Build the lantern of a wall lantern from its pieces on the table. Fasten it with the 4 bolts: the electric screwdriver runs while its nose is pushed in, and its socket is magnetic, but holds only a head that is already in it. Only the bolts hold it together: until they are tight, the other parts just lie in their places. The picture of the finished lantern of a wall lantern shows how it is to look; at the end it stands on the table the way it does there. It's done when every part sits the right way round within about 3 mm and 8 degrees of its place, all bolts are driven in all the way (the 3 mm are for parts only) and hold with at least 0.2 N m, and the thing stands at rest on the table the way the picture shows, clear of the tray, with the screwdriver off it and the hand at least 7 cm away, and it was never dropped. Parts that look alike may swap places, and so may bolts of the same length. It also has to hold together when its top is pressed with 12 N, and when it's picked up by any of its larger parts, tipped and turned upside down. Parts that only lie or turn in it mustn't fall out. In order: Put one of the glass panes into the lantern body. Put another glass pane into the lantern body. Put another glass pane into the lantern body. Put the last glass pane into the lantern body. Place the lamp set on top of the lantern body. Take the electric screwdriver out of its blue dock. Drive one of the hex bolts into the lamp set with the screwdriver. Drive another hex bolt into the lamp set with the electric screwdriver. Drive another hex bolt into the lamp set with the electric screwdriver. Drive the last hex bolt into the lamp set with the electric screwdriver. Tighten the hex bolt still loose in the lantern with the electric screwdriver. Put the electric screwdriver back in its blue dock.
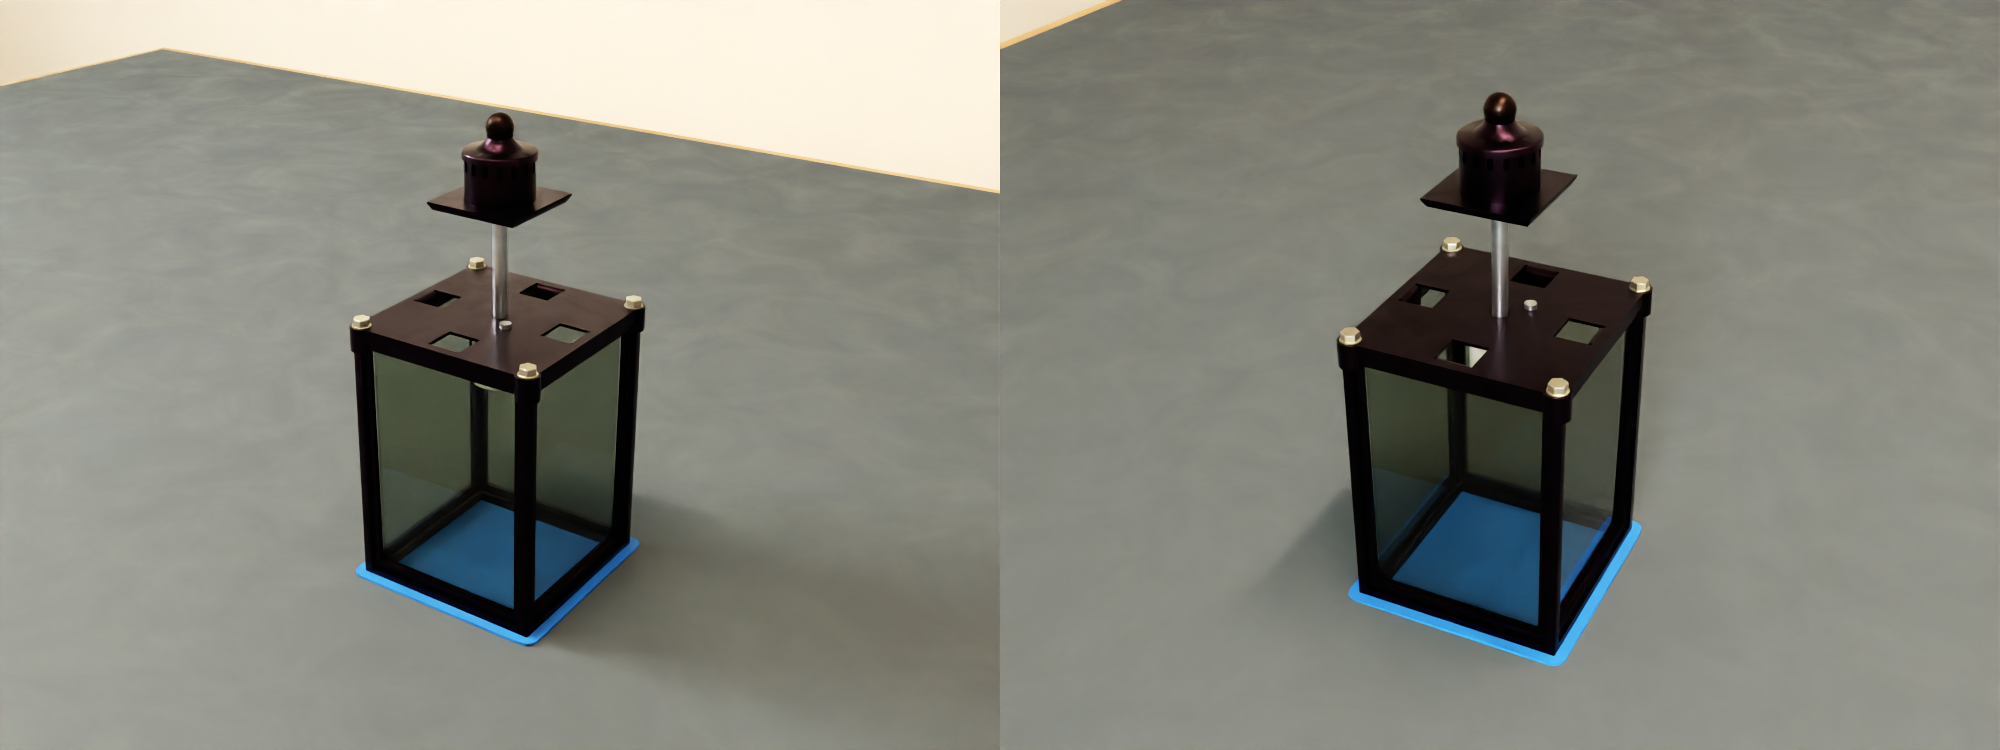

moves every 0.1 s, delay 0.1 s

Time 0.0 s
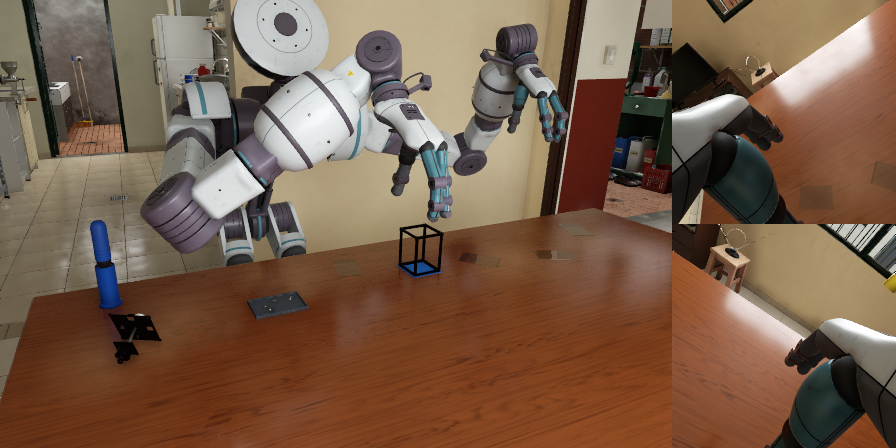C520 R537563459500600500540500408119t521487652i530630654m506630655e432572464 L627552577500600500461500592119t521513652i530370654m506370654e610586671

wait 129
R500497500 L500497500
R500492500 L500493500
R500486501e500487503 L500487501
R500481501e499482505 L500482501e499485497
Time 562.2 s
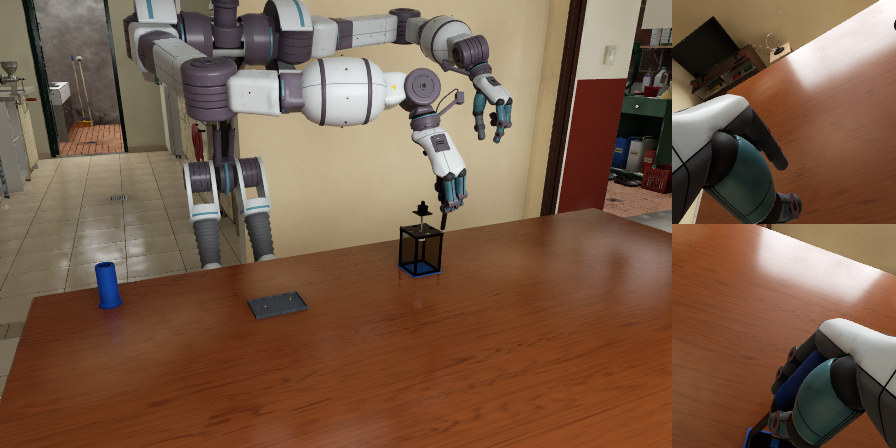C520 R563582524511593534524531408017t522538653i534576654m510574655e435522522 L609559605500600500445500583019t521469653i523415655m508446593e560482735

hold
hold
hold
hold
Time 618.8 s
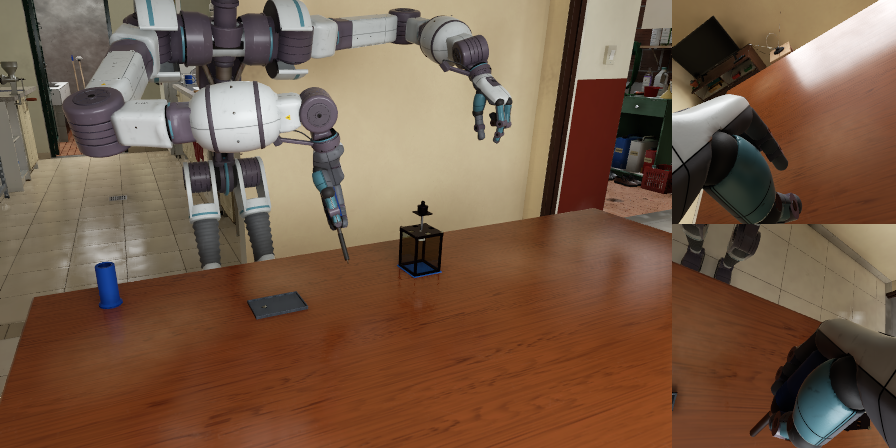C520 R504593520522588459513539591017t521538653i534575654m509574655e383537508 L609559605500600500445500583019t521469653i523415655m508446593e560482735

R551476505519522500500
R550477503520521500500
R549478503520521499500
R548480502520521499500e535501512
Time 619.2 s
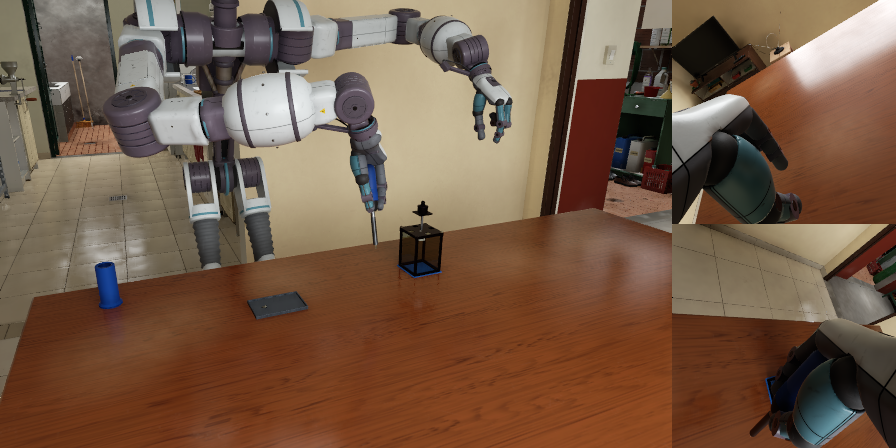C520 R524583523511597480540514591016t521538653i534575654m509574655e401538512 L609559605500600500445500583019t521469653i523415655m508446593e560482735

R545483502518520500500
R539487501516518500500
R530493501513515499500
R521497499510511499500
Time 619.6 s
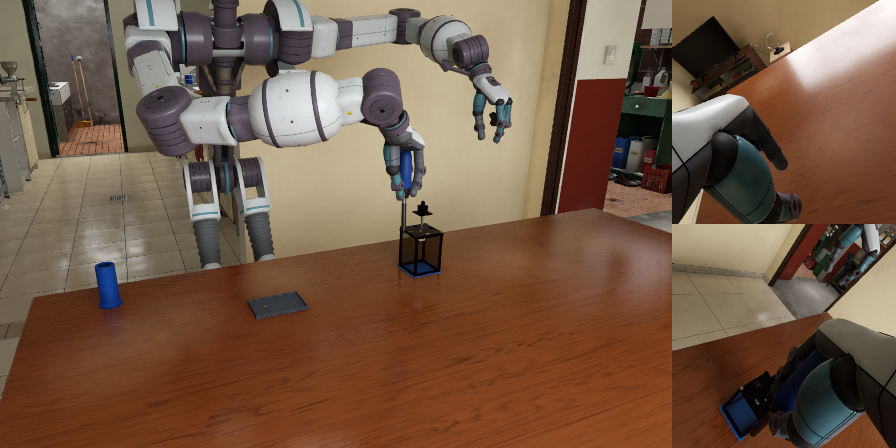C520 R542577526507600504563492577016t521538653i534575654m509574655e416538517 L609559605500600500445500583019t521469653i523415655m508446593e560482735

R513500498505507499500
R506501499502503499500
R501502500
hold
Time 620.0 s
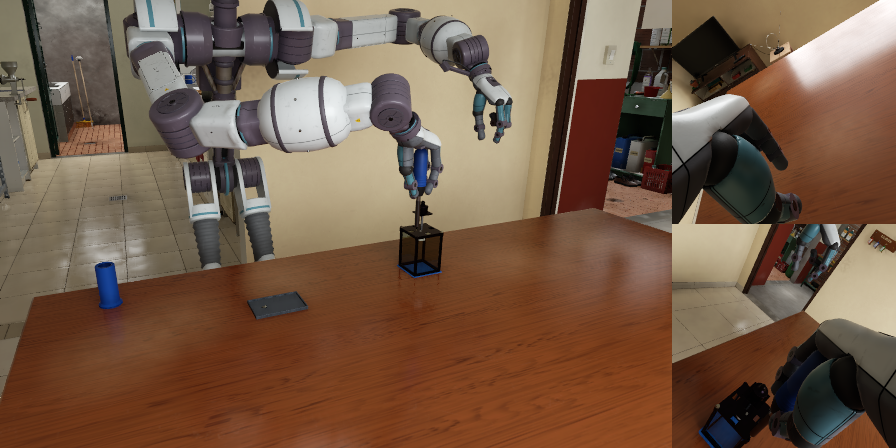C520 R548576526508599513571485568016t521538653i534575654m509574655e420540520 L609559605500600500445500583019t521469653i523415655m508446593e560482735

hold
hold
hold
hold
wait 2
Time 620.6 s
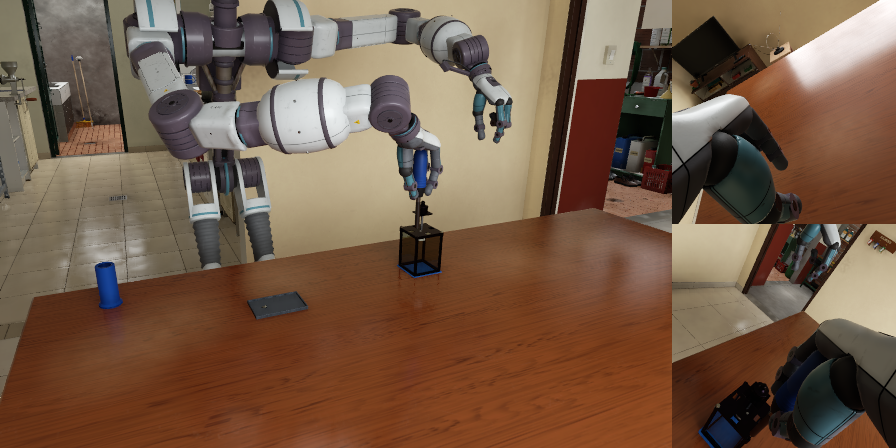C520 R548577526509599513571485568016t521538653i534575654m509574655e419540520 L609559605500600500445500583019t521469653i523415655m508446593e560482735

hold
hold
hold
Rt504521493
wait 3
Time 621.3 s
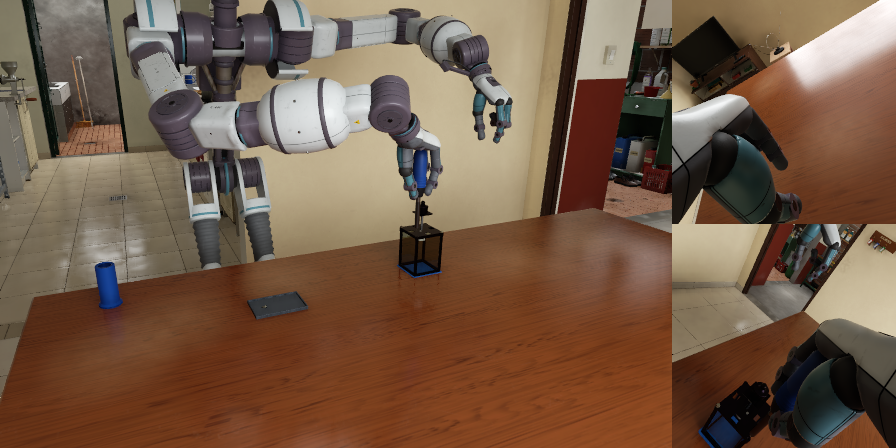C520 R548577526509599513571485568016t521538653i534575654m509574655e419540520 L609559605500600500445500583019t521469653i523415655m508446593e560482735

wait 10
R500500500
R500502500
R501504500
R501505500
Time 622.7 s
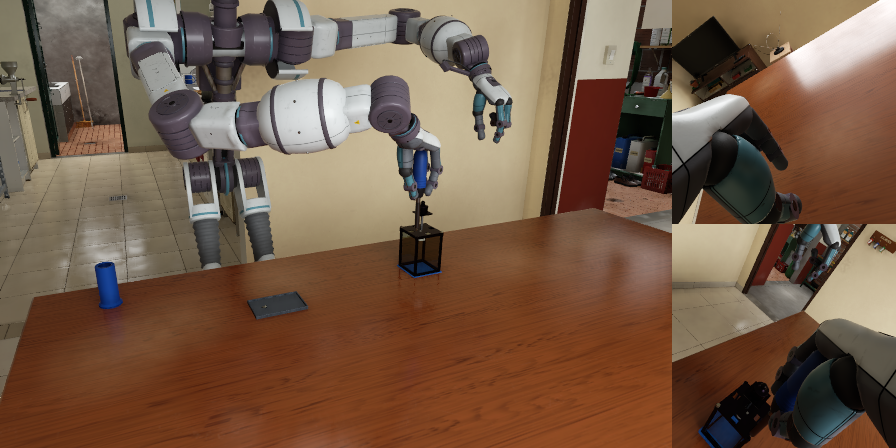C520 R548577526509599513571485568016t521538653i534575654m509574655e419540520 L609559605500600500445500583019t521469653i523415655m508446593e560482735

R501504500500500499500
R500504500
R500503500
R499502500
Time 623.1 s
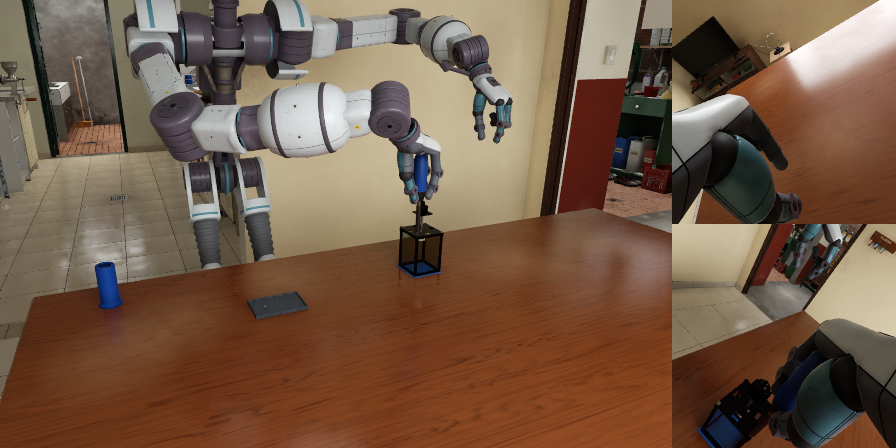C520 R549579526509599513571484568016t521538653i534575654m509574655e419542520 L609559605500600500445500583019t521469653i523415655m508446593e560482735

R500501500
R500502500
R500502500
R500502500
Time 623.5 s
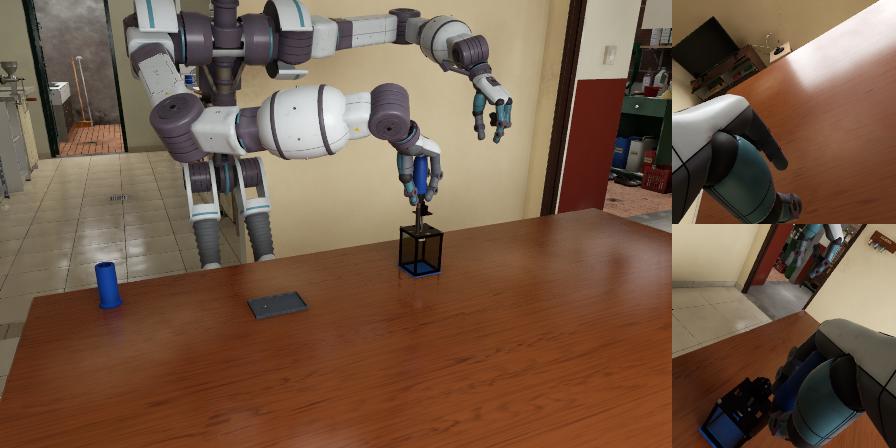C520 R549580526510599513571484568016t521538653i534575654m509574655e419542521 L609559605500600500445500583019t521469653i523415655m508446593e560482735

R500498500
R500497500
hold
hold
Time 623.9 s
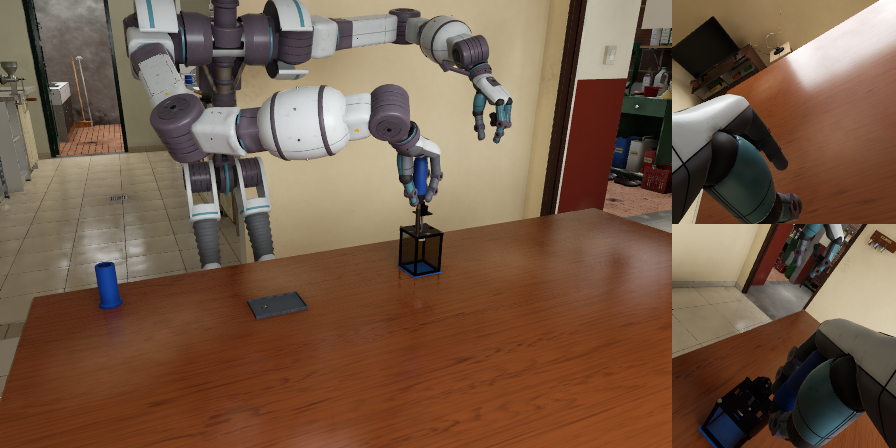C520 R549580526510599513571484568016t521538653i534575654m509574655e419542521 L609559605500600500445500583019t521469653i523415655m508446593e560482735

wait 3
R500500500
R500501500
hold
R501500501
R500499501
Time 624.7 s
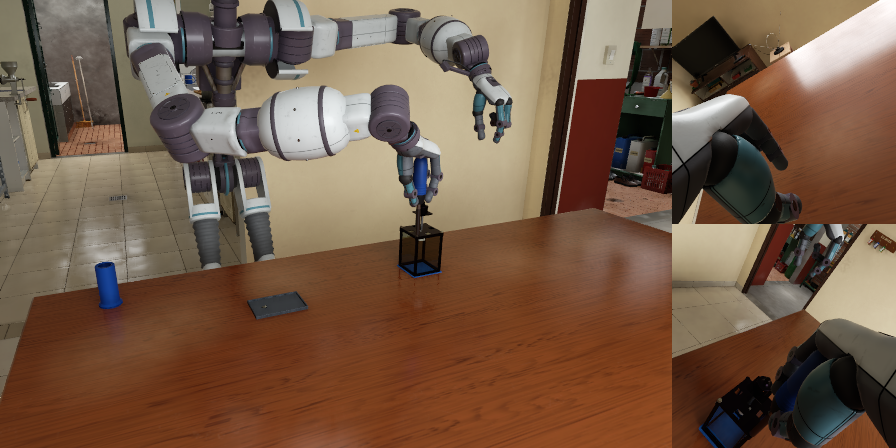C520 R549581526509599513571484568016t521538653i534575654m509574655e419542521 L609559605500600500445500583019t521469653i523415655m508446593e560482735

hold
R499499500i497485495
hold
R499500500
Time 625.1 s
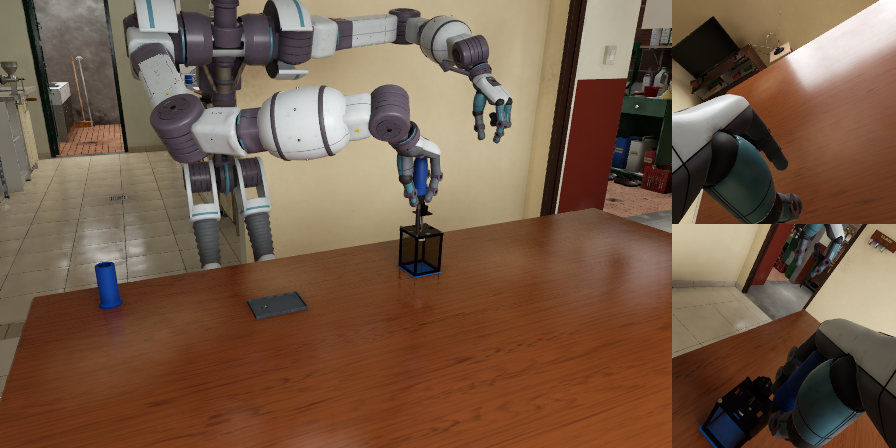C520 R549581526509599513571484568017t521538653i534575654m509574655e419542521 L609559605500600500445500583019t521469653i523415655m508446593e560482735

R499500499m500493496
Rt503521493
hold
R500499499m500493497
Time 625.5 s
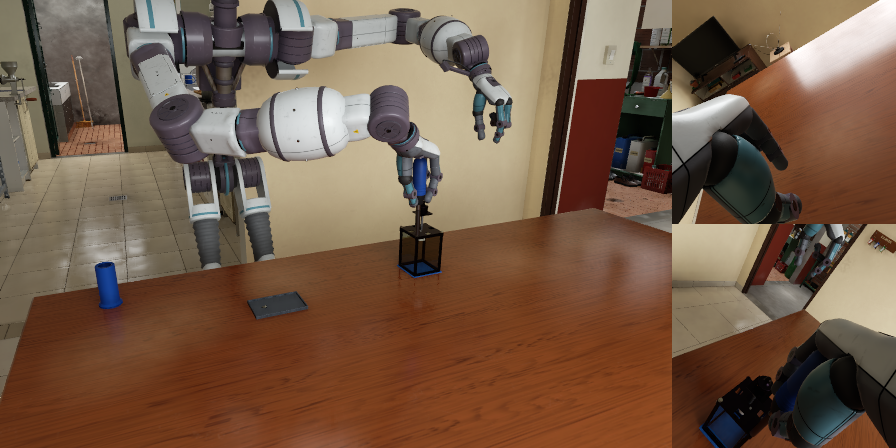C520 R548581526510599513571484568017t521538653i533575654m509574654e419543521 L609559605500600500445500583019t521469653i523415655m508446593e560482735

R501499499
R501499500
R501499501
R501499502
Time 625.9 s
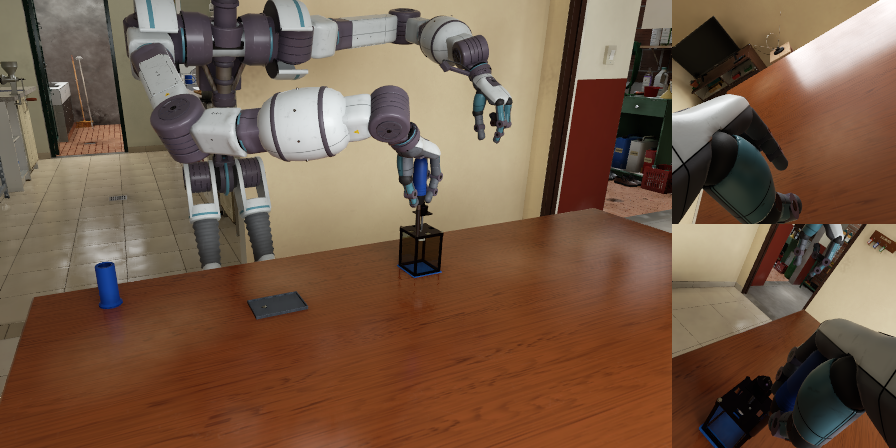C520 R549581526510599514571484568017t521538653i533575654m510574654e419543521 L609559605500600500445500583019t521469653i523415655m508446593e560482735

hold
R499499501
R499498500
hold
